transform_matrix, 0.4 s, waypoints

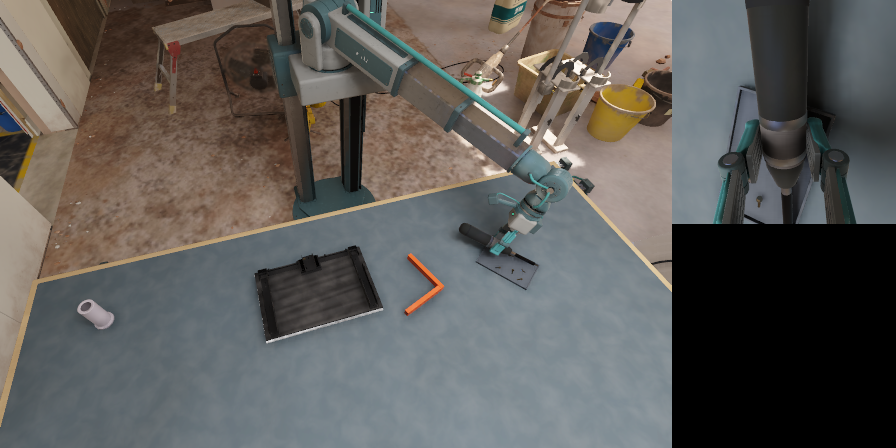R 727 297 38, 3 -37 -93, -77 58 -26, 34. Base. Camera 1177 -277 909, -59 14 -79, 27 96 -3
matrix: -0.633 -0.773 0.030 0.727 -0.726 0.581 -0.369 0.297 0.268 -0.255 -0.929 0.038; gripper: 0.034
base: 0.000 0.000 0.000

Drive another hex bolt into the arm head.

matrix: -0.621 -0.750 0.228 0.724 -0.731 0.450 -0.512 0.295 0.281 -0.485 -0.828 0.042; gripper: 0.000
